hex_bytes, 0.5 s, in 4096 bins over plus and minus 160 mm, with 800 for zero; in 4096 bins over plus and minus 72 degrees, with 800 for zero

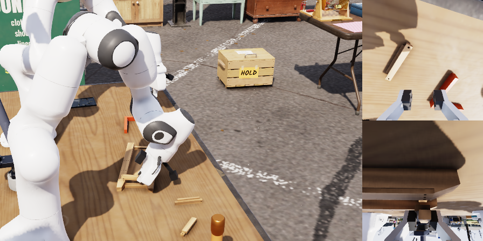R -118 894 1416, -55 84 2, -1 1 -100, 15. L -112 851 2060, 3 99 -13, 49 -13 -86, 28. Camera 940, 1 43 90, 100 -2 0

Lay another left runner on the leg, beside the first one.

800801800800800800FF388769A8878B27FBB31A5F
